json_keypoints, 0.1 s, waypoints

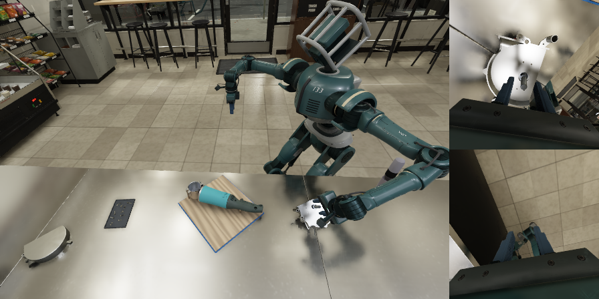R 399 -289 933, -1 0 -100, -49 -87 0, 40. L 320 418 842, -10 -56 -82, 7 -83 56, 41. Base. Camera 821 750 1618, -24 -71 -67, -93 37 -6
{"right": {"points": [399.8, -289.4, 1053.0, 413.5, -263.1, 932.9, 383.9, -315.3, 933.1]}, "left": {"points": [331.9, 485.0, 940.2, 322.5, 392.3, 858.7, 318.0, 442.8, 824.7]}, "base": [0.0, 0.0, 0.000]}

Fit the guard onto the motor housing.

{"right": {"points": [398.3, -289.1, 1053.2, 413.5, -263.1, 933.2, 383.9, -315.3, 933.2]}, "left": {"points": [330.5, 481.1, 932.3, 321.2, 388.4, 850.8, 316.7, 438.8, 816.8]}, "base": [0.3, -0.1, 0.000]}
